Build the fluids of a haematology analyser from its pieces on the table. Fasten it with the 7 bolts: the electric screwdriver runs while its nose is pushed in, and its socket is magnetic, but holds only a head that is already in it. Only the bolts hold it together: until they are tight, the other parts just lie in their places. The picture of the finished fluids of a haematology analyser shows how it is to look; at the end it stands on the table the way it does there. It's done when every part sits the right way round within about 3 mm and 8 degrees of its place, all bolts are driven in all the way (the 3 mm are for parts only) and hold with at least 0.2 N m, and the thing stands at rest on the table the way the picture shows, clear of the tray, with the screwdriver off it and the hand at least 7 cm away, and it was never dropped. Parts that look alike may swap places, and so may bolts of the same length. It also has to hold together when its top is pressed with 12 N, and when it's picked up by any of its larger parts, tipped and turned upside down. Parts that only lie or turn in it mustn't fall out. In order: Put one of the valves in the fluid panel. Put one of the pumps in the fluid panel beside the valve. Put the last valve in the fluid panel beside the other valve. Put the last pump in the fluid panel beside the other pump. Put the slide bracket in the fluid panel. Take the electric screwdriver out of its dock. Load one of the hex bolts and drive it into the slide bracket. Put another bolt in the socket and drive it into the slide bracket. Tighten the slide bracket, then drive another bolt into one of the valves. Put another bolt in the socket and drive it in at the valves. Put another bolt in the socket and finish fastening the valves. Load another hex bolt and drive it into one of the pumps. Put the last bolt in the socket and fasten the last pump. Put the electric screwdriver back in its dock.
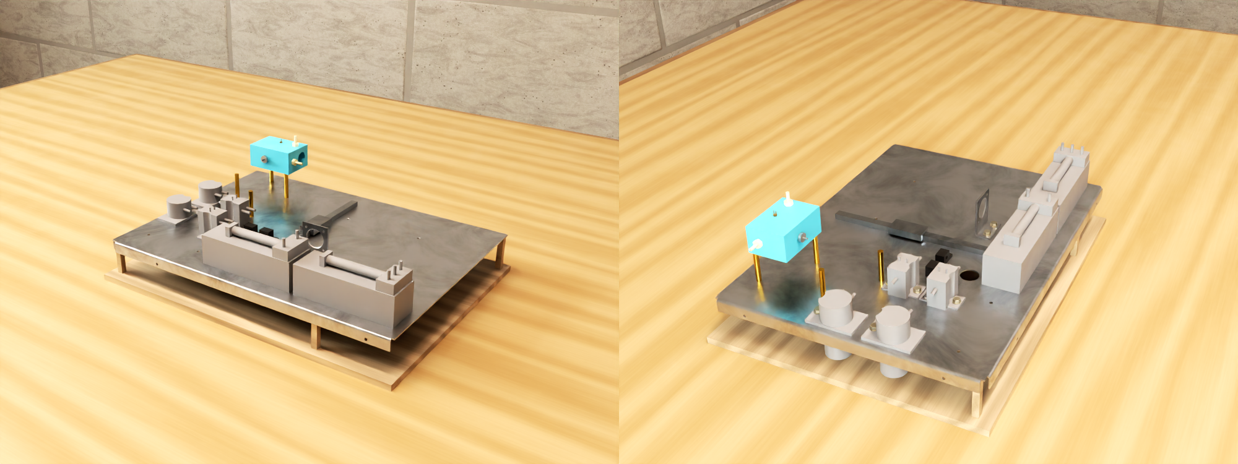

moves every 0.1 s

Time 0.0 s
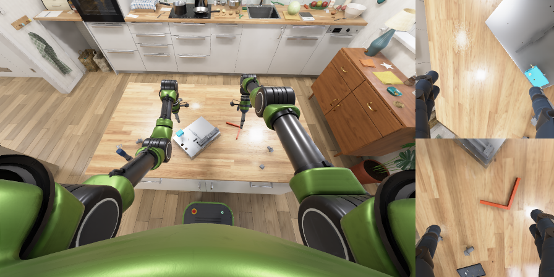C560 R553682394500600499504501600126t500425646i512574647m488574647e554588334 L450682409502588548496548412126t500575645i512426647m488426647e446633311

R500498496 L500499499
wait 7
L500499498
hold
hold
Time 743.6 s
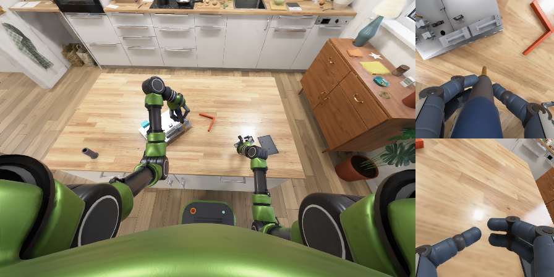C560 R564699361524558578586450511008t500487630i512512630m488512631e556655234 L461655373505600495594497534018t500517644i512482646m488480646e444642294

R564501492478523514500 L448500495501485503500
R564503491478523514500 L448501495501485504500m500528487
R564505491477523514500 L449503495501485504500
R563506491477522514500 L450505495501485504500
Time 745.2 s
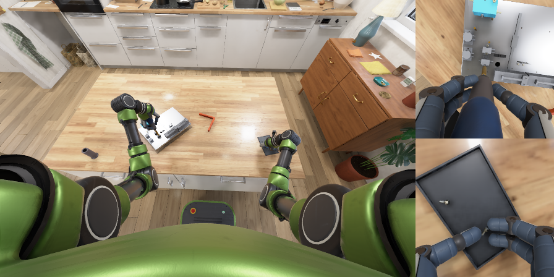C560 R607716354523596517595481476008t500487630i512512630m488512631e569651264 L419669370497600499569503572018t500517644i512482646m488480646e434647282

L500500499
hold
hold
hold
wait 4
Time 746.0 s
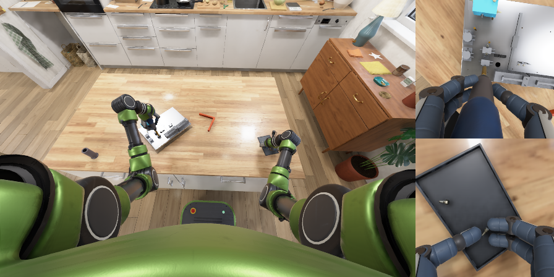C560 R607716354523596517595481476008t500487630i512512630m488512631e569651264 L419669370497600500569503572018t500517644i512482646m488480646e434647282

hold
hold
hold
hold
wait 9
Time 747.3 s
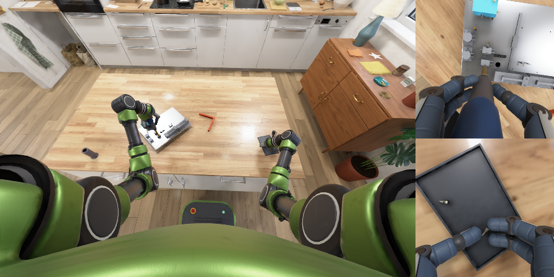C560 R607716354523596517595481476008t500487630i512512630m488512631e569651264 L419669370497600500569503572018t500517644i512482646m488480646e434647282

hold
hold
hold
hold
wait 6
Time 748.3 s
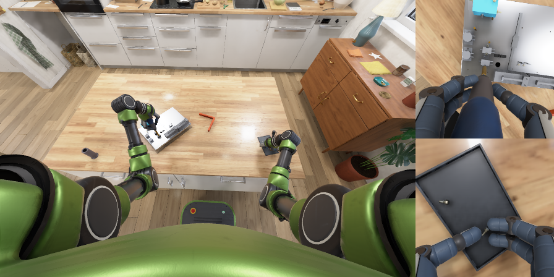C560 R607716354523596517595481476008t500487630i512512630m488512631e569651264 L419669370497600500569503572018t500517644i512482646m488480646e434647282

hold
hold
hold
hold
Li500522491
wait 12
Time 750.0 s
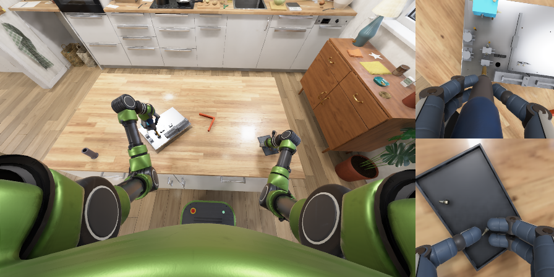C560 R607716354523596517595481476008t500487630i512512630m488512631e569651264 L419669370497600500569503572018t500517644i512483646m488480646e434647282

hold
hold
hold
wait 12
R500501499500499500500 L500500499
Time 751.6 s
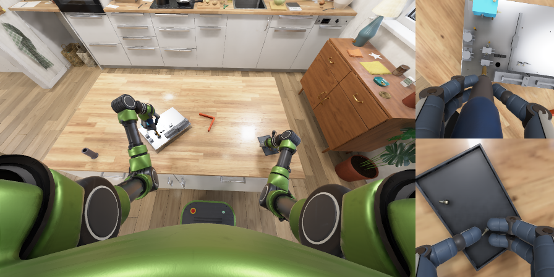C560 R607716354523596517595481476008t500487630i512512630m488512631e569651264 L419669370497600500569503572018t500517644i512483646m488480646e434647282

R501502499 L501502498
R501503500501499500500 L501504498
R501503500501499500500 L501505498
L500506499
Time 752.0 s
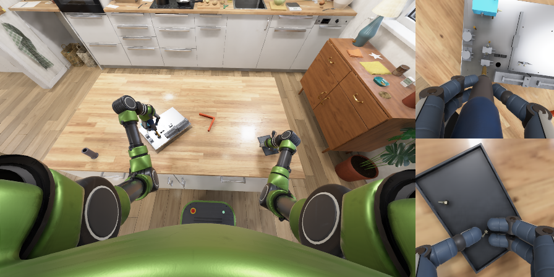C560 R607717354523596518596481478007t500488629i512512630m488512631e570651265 L419671370497600500569503572018t500517644i512483646m488480646e434648281

R500502499t500504500i500496500m500495499 L500508500
Ri500495500m500495500 L500508500
Rt500504501m500495500 L500508500
Rt500504501i500495500m500495500 L500506499
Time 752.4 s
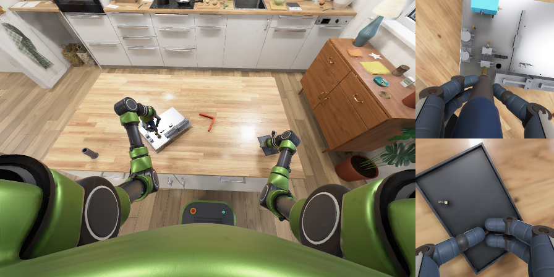C560 R607717354523596518596481478000t500492628i512508631m488508630e570651265 L419674370497600499569503572018t500517644i512483646m488480646e435648280

Rt500500501i500499500m500499500 L500504499
Rt500502499i500498499m500498499 L500502499m500528486
Rt500504497i500496498m500496498 L500501499
L500501499
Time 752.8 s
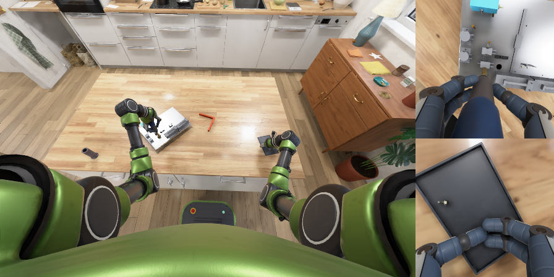C560 R607717354523596518596481478000t500494628i512506630m488505629e570651265 L419676370497600499569503572018t500517645i512483646m488480646e435648280

Rt500504498 L500501499
L500501499t500472486i500521491m500528487
hold
Ri500498499 L500502499
hold
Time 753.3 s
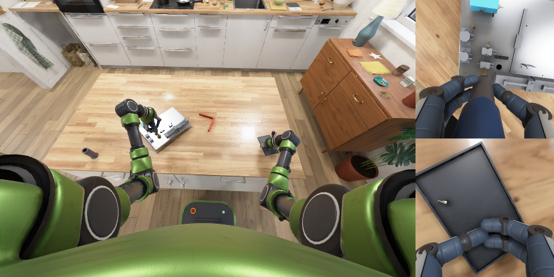C560 R607717354523596518596481478000t500495628i512504629m488505629e569651265 L419676370496600500569503572018t500517645i512483646m488480646e435648280

hold
hold
hold
hold
hold
hold
hold
hold
hold
hold
hold
hold
hold
hold
hold
hold
hold
hold
hold
hold
hold
hold
hold
hold
hold
hold
Lm500527487
hold
hold
hold
hold
hold
hold
hold
hold
hold
hold
hold
hold
hold
hold
hold
hold
hold
hold
hold
hold
hold
Lm500527488
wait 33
Lt500472485
hold
hold
Lt500472486
hold
hold
hold
hold
hold
hold
hold
hold
hold
hold
hold
hold
L501498499
L501495499
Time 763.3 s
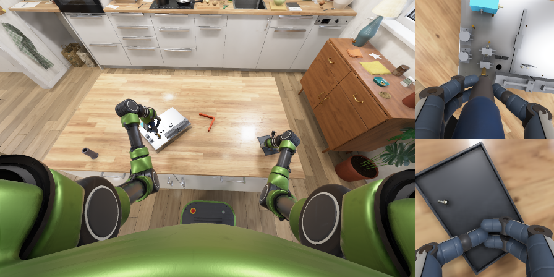C560 R607717354523596518596481478000t500495628i512504629m488505629e569651265 L419676370496600499569503572018t500517644i512483646m488480646e435648280

hold
hold
hold
L500498499
L500499499
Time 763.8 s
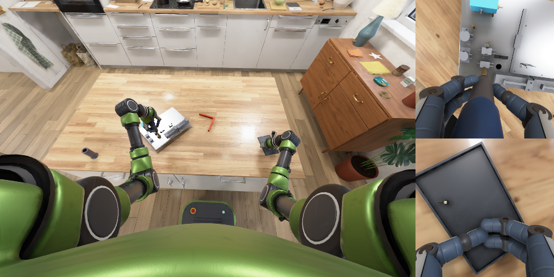C560 R607717354523596518596481478000t500495628i512504629m488505629e570651265 L419676370497600499569503572018t500517644i512483646m488480646e435648280

L500500499
L500501499
L500501499
L500501499
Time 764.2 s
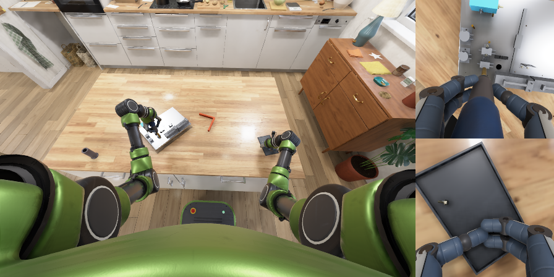C560 R607717354523596518596481478000t500495628i512504629m488505629e570651265 L419676370497600500569503572018t500517644i512483646m488480646e435648280

L500501499
L500501499
L500501499
hold
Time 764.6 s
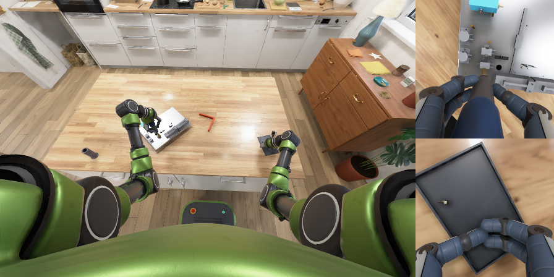C560 R607717354523596518596481478000t500495628i512504629m488505629e570651265 L419677370497600500569503572018t500517644i512483646m488480646e435648280

hold
Lt500472485
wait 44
L500499499
hold
hold
L501499499
hold
hold
L500499499
hold
hold
hold
hold
hold
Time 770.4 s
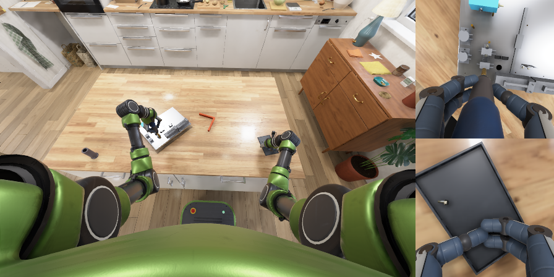C560 R607717354523596518596481478000t500495628i512504629m488505629e570651265 L419678370496600499569503572018t500517644i512483646m488480646e435648280

hold
hold
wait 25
R500497499 L500501499
R500495499 L500502499
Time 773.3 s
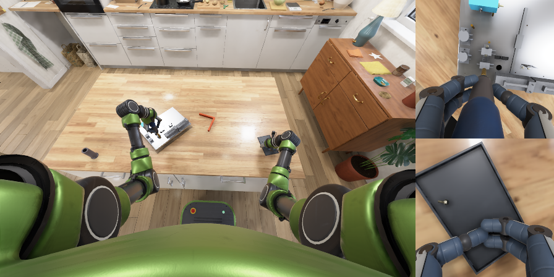C560 R607717354523596518596481478000t500495628i512504629m488505629e570651265 L419678370496600500569503572018t500517644i512483646m488480646e435648280

R501491499 L500504499
R500488499 L500505499
R500484498 L500505499
R499481497
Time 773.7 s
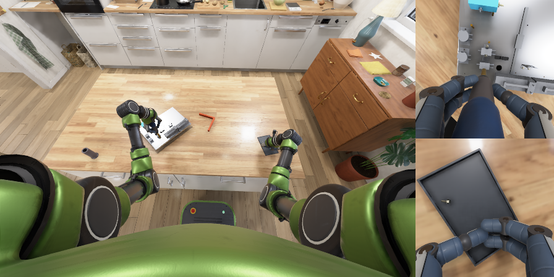C560 R607713354523596518596481478000t500495628i512504629m488505630e569652264 L419678371496600500569503572018t500517644i512483646m488480646e435648280

R499478496 L500504499
R498476495 L500504498
R499475495 L500505498
R499476495
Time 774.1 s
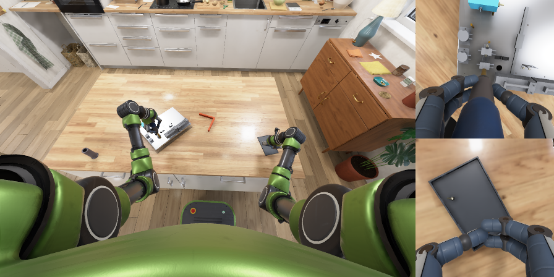C560 R607705353523596519596481478000t500495628i512504629m488505630e568652263 L419679371496600500569503572018t500517644i512483646m488480646e435648280

R499480496
R499484496 L500505499
hold
L500505499
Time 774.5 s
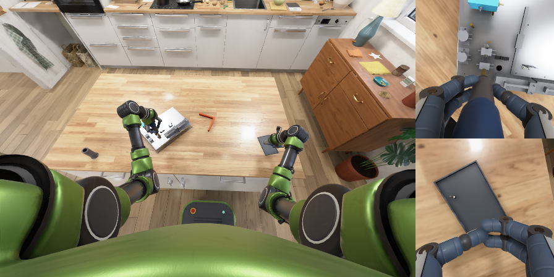C560 R607703354523596519596481478000t500495628i512504629m488505630e568655265 L419682374496600500569503572018t500517644i512483646m488480646e435651283

hold
L500505499m500527489
L500506499
hold
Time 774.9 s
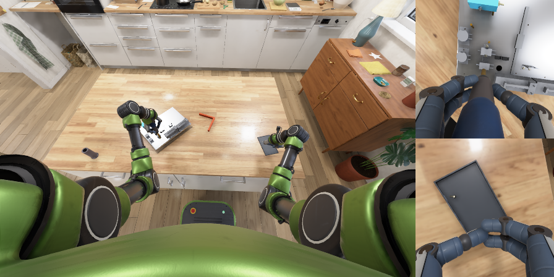C560 R607703354523596518596481478000t500495628i512504629m488505630e568655265 L419682374496600500569503572018t500517644i512483646m488480646e435651283

L499506498
L499507498
hold
hold
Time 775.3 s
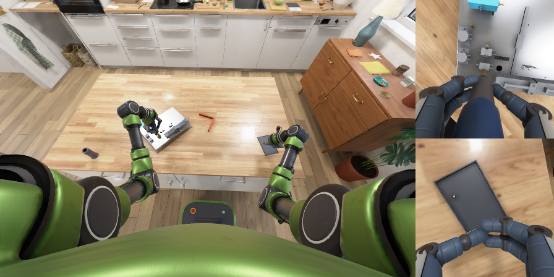C560 R607703354523596518596481478000t500495628i512504629m488505630e568655265 L419682374496600500569503572018t500517644i512483646m488480646e435651283

L499508499
Lt500472486
Li500522491
R499499500 L500508498
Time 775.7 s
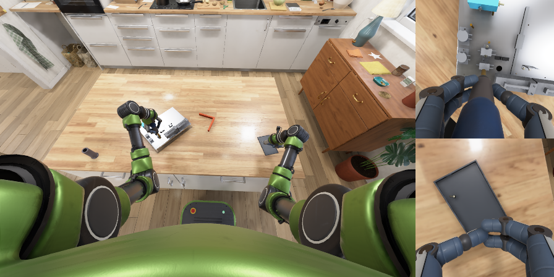C560 R607703354523596518596481478000t500495628i512504629m488505630e568655266 L419682374496600500569503572018t500516644i512483646m488480646e435651283

L500509498
hold
hold
L500509498
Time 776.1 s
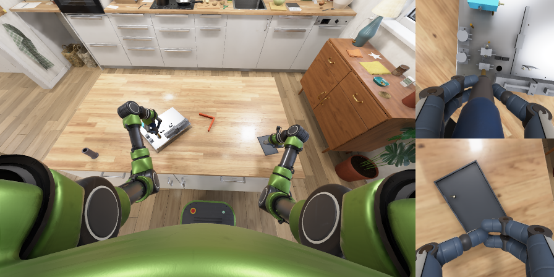C560 R606703354523596518596481478000t500495628i512504629m488505630e568655266 L419682374496600500569503572018t500516644i512483646m488480646e435651283

hold
hold
Lt500471485m500526490
L500509498
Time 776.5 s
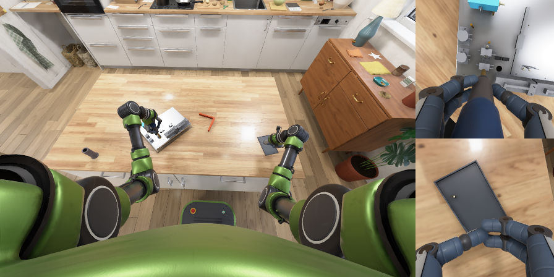C560 R606703354523596518596481478000t500495628i512504629m488505630e568655266 L419682374496600500569503572018t500516644i512482646m488480646e435651283

hold
L500508498
L499502498
L499496498
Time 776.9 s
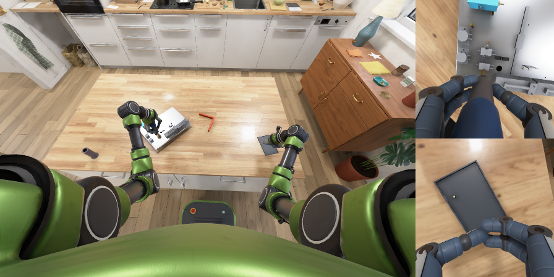C560 R606703354523596518596481478000t500495628i512504629m488505630e568655266 L419682374496600500569503572018t500516644i512482646m488480647e435651283

L500491498
L500488498
L501489498i500523490
L501488498
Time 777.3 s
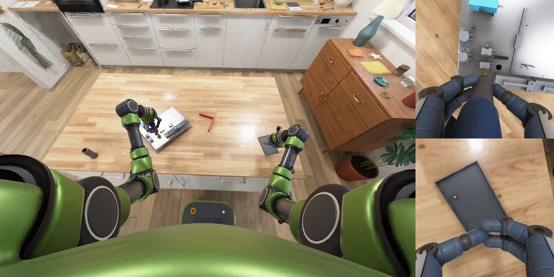C560 R607700351523596518596481478000t500495628i512504629m488505630e569652262 L420676370497600499569503572019t500516644i512482646m488479647e435648279

hold
L500496499
hold
hold
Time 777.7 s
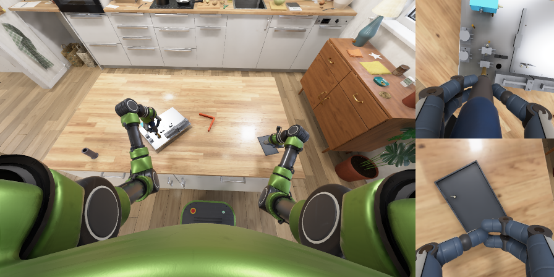C560 R607700351523596518596481478000t500495628i512504629m488505630e568652262 L420676370497600499569503572019t500516644i512482646m488479647e435648280

Lm500527489
hold
hold
hold
hold
hold
hold
hold
hold
hold
hold
hold
hold
hold
hold
hold
hold
hold
hold
hold
hold
hold
hold
hold
hold
hold
hold
hold
hold
hold
hold
hold
hold
hold
hold
hold
Lm500527488
hold
hold
hold
hold
hold
hold
hold
hold
hold
hold
hold
hold
hold
hold
hold
hold
hold
hold
hold
hold
hold
hold
hold
hold
hold
hold
hold
hold
hold
Lt500472485
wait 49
R493499500502497499500 L500494499
R483499501506492498500 L500488499
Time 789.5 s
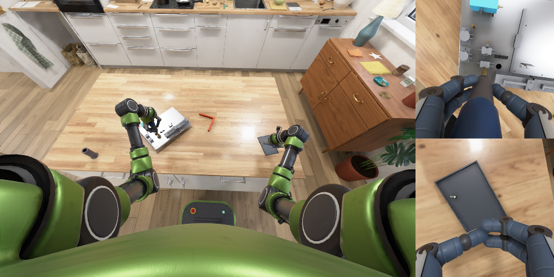C560 R606700351523595519596481478000t500495628i512504629m488505630e568652262 L420675370497600499569503572019t500517644i512482646m488479647e435648280

R471498503511487496500 L500480499
R462498504515483494500 L500475499
R453498506519478493500 L505469499499501499500
R445498507522475491500 L513463500498503498500
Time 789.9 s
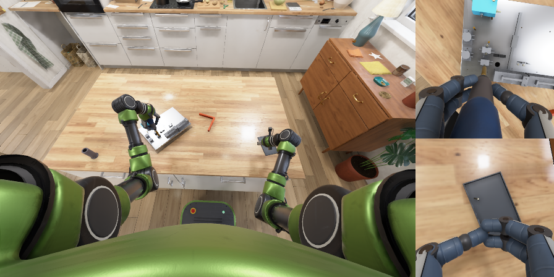C560 R594699353524590538597477493000t500495628i512504629m488505630e562654253 L420668370497600499570503572019t500517644i512482646m488479647e434647282

R441498508524472491500m500496499 L528464501497506496500
R439498509525471490500 L544470503497509494500
R439498509525470491500 L556480503496511493500
R438498509525470491500i500497499 L562487503496512492500
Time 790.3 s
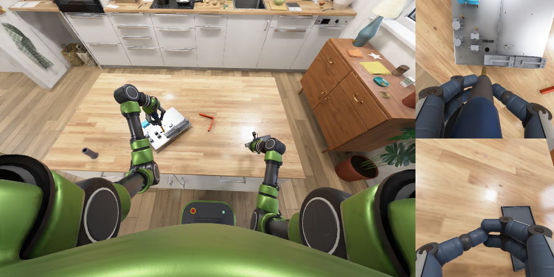C560 R573699358515572568592464518000t500495628i512504629m488504630e556655240 L433658371502600496576501565019t500517644i512482646m488480647e436644288

R438499508525470491500t500503498 L564493503496512492500
R438500508525470491500 L564496503496511492500
R438500509525470490500 L563497503496511492500
R438499510526471490500 L563498503496511492500
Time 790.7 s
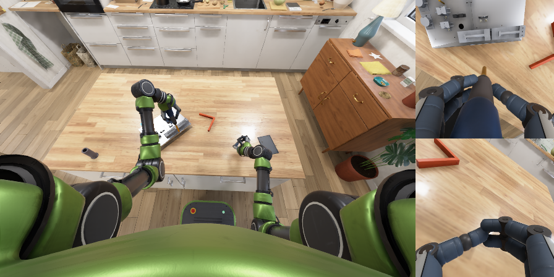C560 R551698362494548587577446535000t500496628i512504630m488504630e555655234 L455657372510599490584497554019t500516644i512482646m488480647e442643292

R438499511525471491500 L563499503496511492500
R440500510524471491500 L562499503496511492500
R445499510523473492500 L561499502496511492500
R450499509521475492500 L559499502497510492500
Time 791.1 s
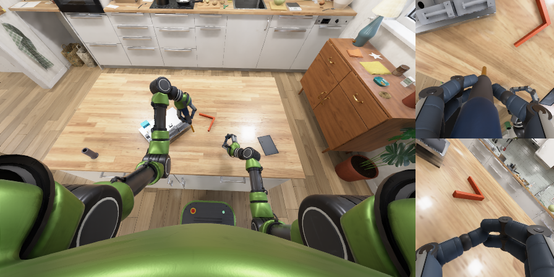C560 R530697366468524592557428539000t500496628i512504630m488503630e556655236 L477657373517597483590491543019t500516644i512482646m488480647e448640297

R459499507517479494500 L553498502497509493500
R467498506513484495500 L546498502497508494500
R474499504510487496500 L538497502498507495500
R479499504508490497500 L530498501499506496500
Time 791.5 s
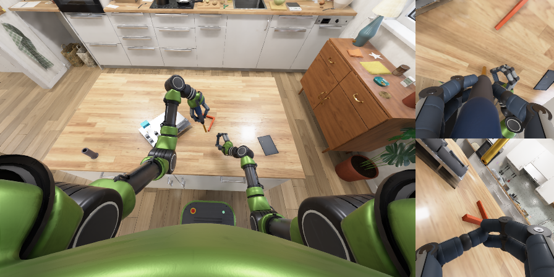C560 R517697368450511586544417536000t500496628i512504630m488503630e556655242 L494657374522595477593486533019t500516644i512482646m488480647e454637301

R482499503507491497500 L525497501499505497500
R484498503507492497500 L522497500499504497500
R488499501505494498500 L517497500
hold
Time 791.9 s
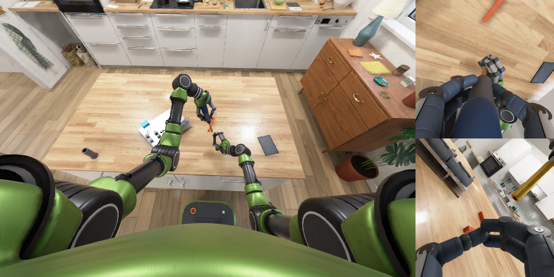C560 R511697369442506581537413533000t500496628i512504630m488503630e556655246 L502656375524594475594484529019t500516644i512482646m488479647e457635303

Lt500472486
hold
hold
hold
L500498499
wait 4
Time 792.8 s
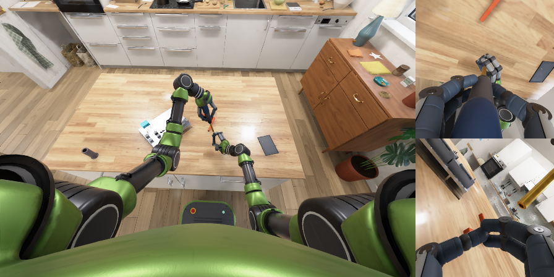C560 R510697369441506581537413533000t500496628i512504630m488503630e556655247 L503656375524594475594483529019t500516644i512482646m488480647e457635303

hold
hold
hold
hold
hold
hold
hold
hold
hold
hold
hold
hold
Lm500528488
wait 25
L499499499500498500500
L497501500499492501500
L496504500498486501500
L495506501498482502500
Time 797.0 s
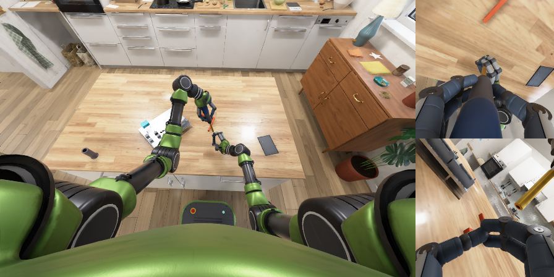C560 R510697369441506581537413533000t500496628i512504630m488503630e556655247 L502657375526593476591485539019t500516644i512482646m488480647e457636302

L495507501498479502500
L495507501498479502500
L496506500498480502500
L496505500499482502500
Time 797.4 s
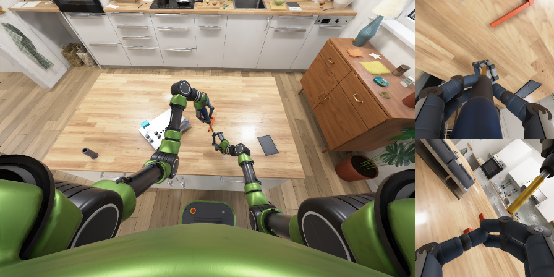C560 R510697369441506581537413533000t500496628i512504630m488503630e556655247 L500660376529593480579488560019t500516644i512482646m488480647e456640297

L497504500499485502500
L497504500499488502500
L498502500499491501500
Lm500528487
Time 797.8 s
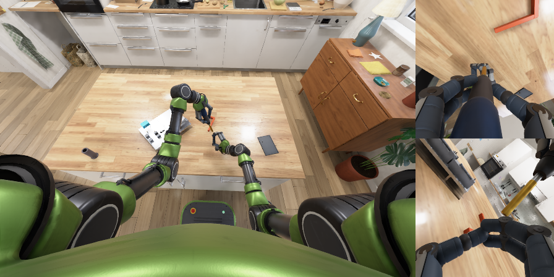C560 R510697369441506581537413533000t500496628i512504630m488503630e556655247 L500662376530594483570490571019t500516644i512482646m488480647e455642294

hold
hold
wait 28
L500500499
L500504498500499500500
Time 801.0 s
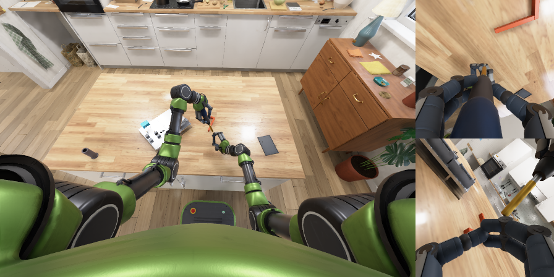C560 R510697369441506581537413533000t500496628i512504630m488503630e556655247 L500662376531594483570490571019t500516644i512482646m488480647e455642293

L501508497
L502511497499498501500
L503510497
L503509497500498501500
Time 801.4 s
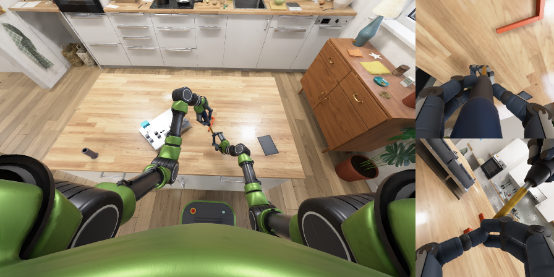C560 R510697369441506581537413533000t500496628i512504630m488503630e556655247 L500666376530594483568491573019t500516644i512482646m488480647e455643292

L503506497500498500500
L502504498500498500500
L501502498499498500500
L500502499499498500500
